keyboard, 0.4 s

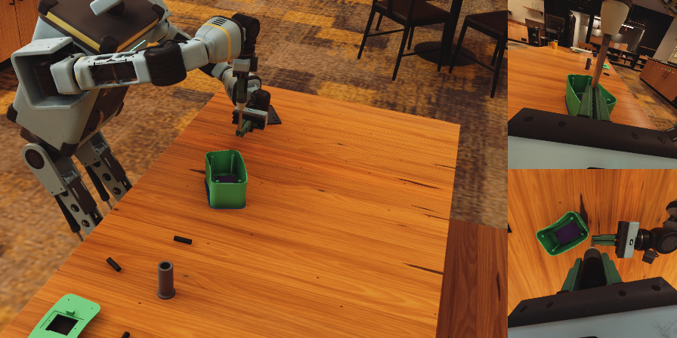R 11 862 1744, 0 100 0, 10 0 100, 34. L 16 1011 1753, -31 5 -95, -95 0 31, 3. Base. Camera 1923, 3 55 84, 100 -6 0

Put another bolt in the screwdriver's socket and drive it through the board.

R> x34 L> d1 w3 z6
